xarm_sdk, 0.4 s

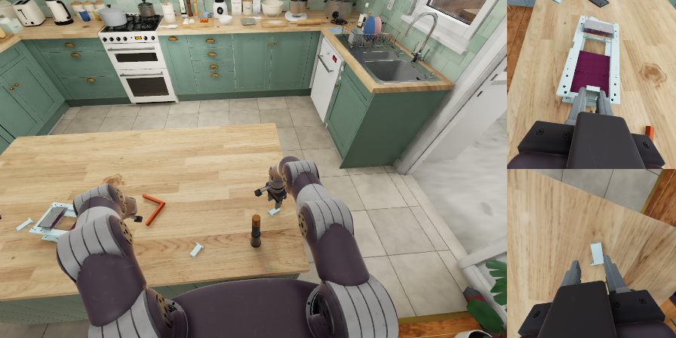R 559 -154 63, 0 0 -100, -88 -48 0, 44. L 493 579 134, 17 75 -64, 98 -22 0, 22. Base. Camera 22 -5 962, 64 -6 -76, -9 -100 0
right.set_servo_cartesian([559.4, -153.5, 63.5, 179.8, -0.1, -61.3])
right.set_gripper_position(398)
left.set_servo_cartesian([493.4, 579.5, 134.1, 179.9, -50.0, 77.4])
left.set_gripper_position(203)
base.move(0.0, 0.0, 0.0)

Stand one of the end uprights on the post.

right.set_servo_cartesian([559.5, -153.3, 63.5, 179.8, -0.1, -61.3])
left.set_servo_cartesian([493.6, 579.8, 131.0, 179.8, -50.0, 77.4])
left.set_gripper_position(179)
base.move(0.0, -0.3, 0.0)
